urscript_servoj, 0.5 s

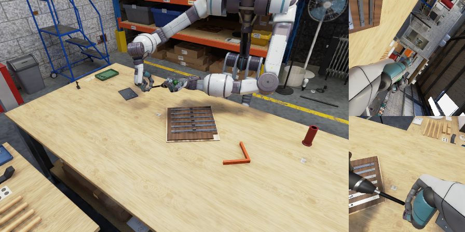R joints 30 55 -12 102 66 -89 37, 573 -417 139, -44 36 -82, 84 -15 -52, 0, tips 24 49 133, 28 65 135, 9 55 83. L joints 56 7 -85 90 -76 -67 -99, 636 -256 297, 42 -38 82, -89 -3 45, 0, tips 85 -117 98, 31 -55 96, 7 -48 87. Torso joints 525. Base. Camera 1591 313 844, -70 -39 -60, -47 88 -3
servoj([0.5271, 0.9603, -0.2080, 1.7848, 1.1489, -1.5521, 0.6446]) # right
rq_move(255) # right
set_thumb([0.024, 0.049, 0.133]) # right
set_index([0.028, 0.065, 0.135]) # right
set_middle([0.009, 0.055, 0.083]) # right
servoj([0.9750, 0.1271, -1.4877, 1.5648, -1.3315, -1.1648, -1.7296]) # left
rq_move(255) # left
set_thumb([0.085, -0.117, 0.098]) # left
set_index([0.031, -0.055, 0.096]) # left
set_middle([0.007, -0.048, 0.087]) # left
set_torso([0.525])
set_base([0.000, 0.000, 0.0000])

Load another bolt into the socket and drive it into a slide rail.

servoj([0.4925, 0.9708, -0.1845, 1.7944, 1.1437, -1.5155, 0.6396]) # right
set_thumb([0.024, 0.052, 0.132]) # right
set_index([0.028, 0.064, 0.135]) # right
set_middle([0.009, 0.055, 0.084]) # right
servoj([0.9735, 0.1260, -1.4855, 1.5672, -1.3284, -1.1660, -1.7305]) # left
set_thumb([0.083, -0.117, 0.098]) # left
set_index([0.031, -0.055, 0.092]) # left
set_middle([0.007, -0.050, 0.083]) # left
set_base([0.000, 0.000, -0.0002])
